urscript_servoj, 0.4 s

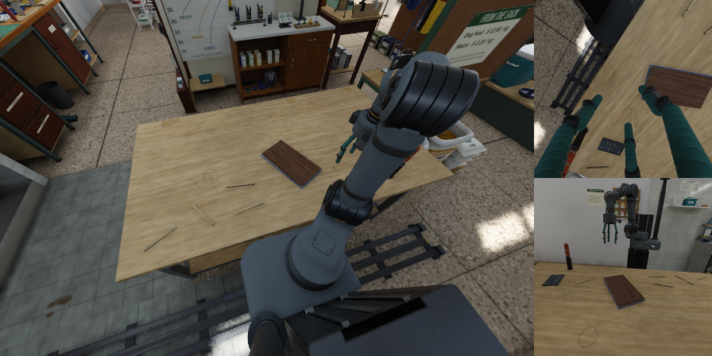R joints 52 -9 -1 121 -17 69 -53, 347 -295 270, 4 0 -100, 18 98 1, 81. Torso joints 745. Base. Camera 8 148 807, 54 -16 -83, -29 -96 0
servoj([0.9154, -0.1610, -0.0237, 2.1147, -0.3015, 1.2022, -0.9175])
rq_move(94)
set_torso([0.745])
set_base([0.000, 0.000, 0.0000])

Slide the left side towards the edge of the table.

servoj([0.7306, -0.1104, 0.1089, 2.1156, -0.1849, 0.9854, -0.5383])
rq_move(209)
